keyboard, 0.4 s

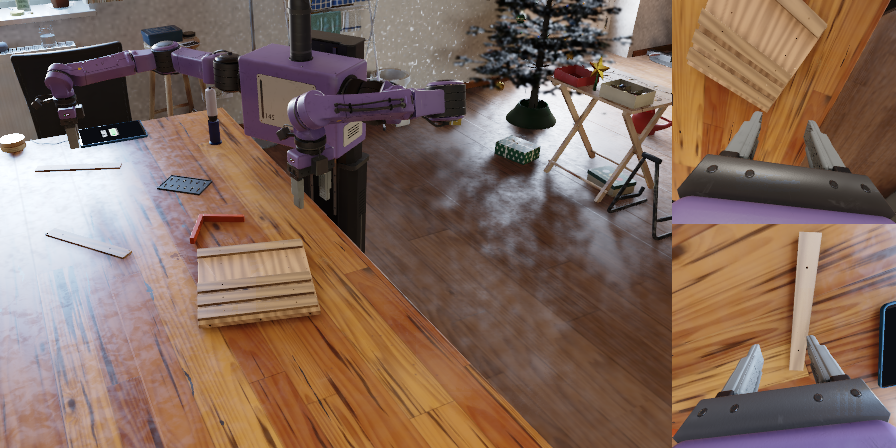R -853 870 1962, 1 100 0, -30 0 95, 62. L -57 723 1310, 0 100 1, 82 0 57, 60. Base. Camera 987, 0 52 86, 100 0 0

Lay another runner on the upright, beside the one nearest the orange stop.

R> a14 f22 w22 e8 L> d8 r4 s9 q3
